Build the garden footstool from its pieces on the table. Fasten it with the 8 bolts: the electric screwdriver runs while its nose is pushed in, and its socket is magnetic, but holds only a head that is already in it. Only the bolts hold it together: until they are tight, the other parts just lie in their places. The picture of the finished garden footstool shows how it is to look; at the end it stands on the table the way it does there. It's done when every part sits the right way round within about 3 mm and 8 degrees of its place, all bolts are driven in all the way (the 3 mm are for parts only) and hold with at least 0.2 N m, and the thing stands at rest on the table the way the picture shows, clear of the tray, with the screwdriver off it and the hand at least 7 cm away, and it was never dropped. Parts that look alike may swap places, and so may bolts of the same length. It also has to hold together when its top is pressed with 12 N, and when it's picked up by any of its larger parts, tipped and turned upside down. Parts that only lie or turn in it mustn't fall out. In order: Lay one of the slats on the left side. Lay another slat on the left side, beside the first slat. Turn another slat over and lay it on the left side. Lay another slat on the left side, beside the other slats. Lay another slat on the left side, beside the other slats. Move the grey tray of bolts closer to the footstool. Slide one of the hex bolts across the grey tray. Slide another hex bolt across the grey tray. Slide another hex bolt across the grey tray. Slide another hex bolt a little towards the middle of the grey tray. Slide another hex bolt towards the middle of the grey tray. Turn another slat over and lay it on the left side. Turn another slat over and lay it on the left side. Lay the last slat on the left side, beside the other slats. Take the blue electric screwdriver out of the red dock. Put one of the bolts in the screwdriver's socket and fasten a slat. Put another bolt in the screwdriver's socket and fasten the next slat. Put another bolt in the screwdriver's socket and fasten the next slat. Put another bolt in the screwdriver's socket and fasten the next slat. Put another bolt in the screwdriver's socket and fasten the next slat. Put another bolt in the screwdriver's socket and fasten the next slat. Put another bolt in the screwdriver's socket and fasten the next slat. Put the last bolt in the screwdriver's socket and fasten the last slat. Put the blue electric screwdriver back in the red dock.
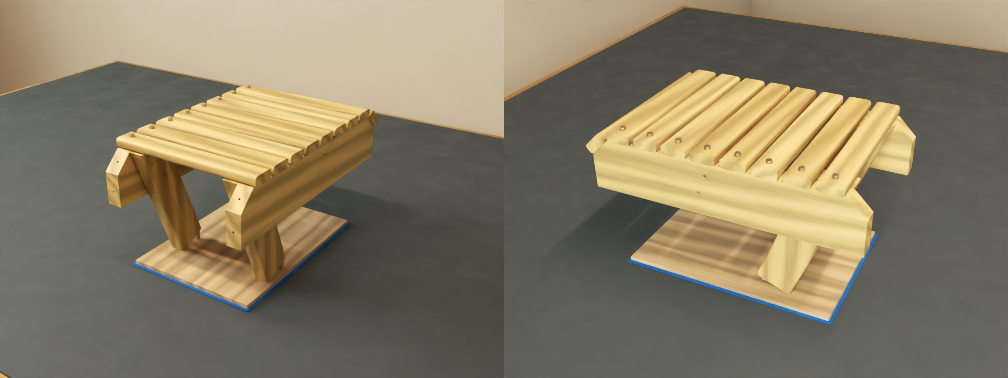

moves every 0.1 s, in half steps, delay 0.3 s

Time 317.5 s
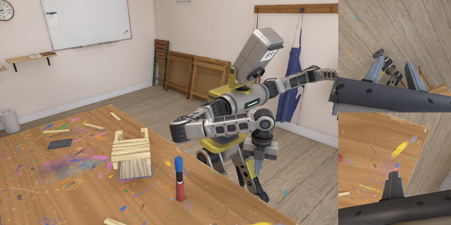C525 R570650427500600500591501458000e505613447 L703650526500600500483500401046e703614596

hold
hold
hold
hold
hold
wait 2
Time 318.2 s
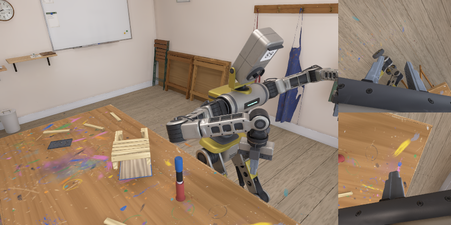C525 R568650427500600501590501457000e502614449 L703650523500600500481500402046e704613593

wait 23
R498500500
R488504499500496500500
R474508498500490500500
R448516498500480500500
R424522499500472500500
R408526501500466500500
R402530501500464500540
R400532501500462500540
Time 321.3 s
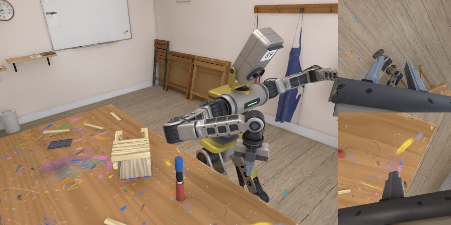C525 R562652427499600501593501464000e497616452 L703650523500600500481500402046e704613593

R400532499500462500534
R400532499500462500500
R402534499500462500500
R402534499500462500500e468532564
R402534499500462502500e472520564
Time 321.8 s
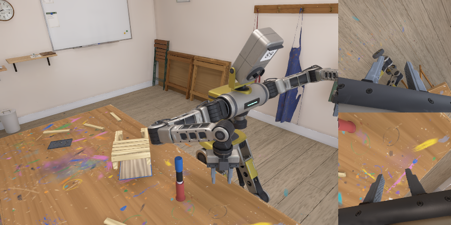C525 R536660427500600500600500496047e481626468 L703650523500600500481500402046e704613593

R402532501500462502500e474500564 Le500500500
R402532501500462500500
R400534499498462500500
R400534497498462500500
R400536499500462502500
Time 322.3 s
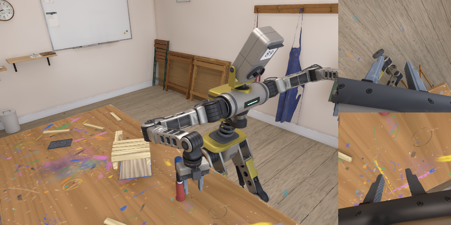C525 R510669427500600501595500530047e472631485 L703650523500600500481500402046e704612593

R402536499500462502500e494506528
R404536499500462500500
R404538497500464500500
R404538497498464500500
R406540497498464500500e502506498
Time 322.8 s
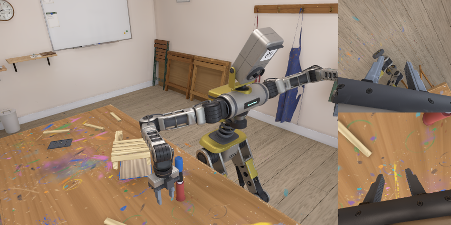C525 R483678427500600501579500561047e469632497 L703650523500600500481500402046e704613593

R412542498500464502500
R420544500500466502500
R434542503500474502500
R452536499498482500500
R474530498498490500500
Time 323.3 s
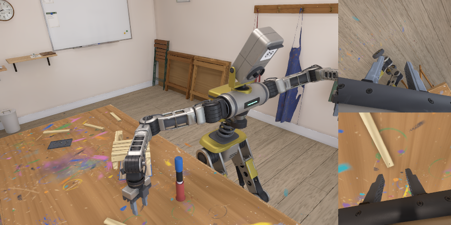C525 R458689426500600501555499583047e469633497 L703650523500600500481500402046e704612593

R490522499e502510496
R500512500500498500500
hold
hold
hold
